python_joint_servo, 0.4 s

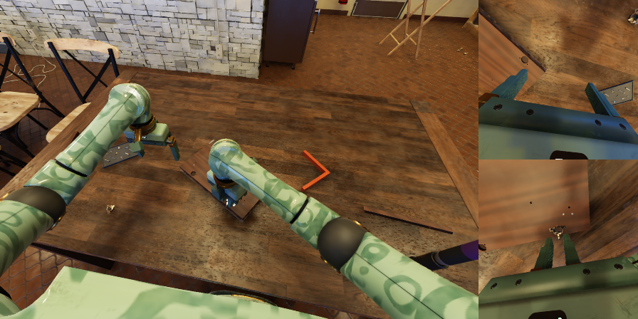R joints 44 -11 -61 70 72 -120 -45, 396 94 825, -3 2 -100, -52 -85 0, 20. L joints 37 37 -25 91 95 -134 73, 486 336 894, 0 0 -100, -4 100 0, 110. Torso joints 367. Base. Camera 130 13 1396, 60 10 -79, 16 -99 0
right.servo_j([0.768, -0.187, -1.066, 1.216, 1.253, -2.099, -0.791])
right.gripper.move(0.020)
left.servo_j([0.653, 0.639, -0.431, 1.585, 1.656, -2.344, 1.279])
left.gripper.move(0.110)
torso.move(0.367)
base.move(0.000, 0.000, 0.000)

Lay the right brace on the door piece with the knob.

right.servo_j([0.783, -0.187, -1.044, 1.277, 1.331, -2.214, -0.706])
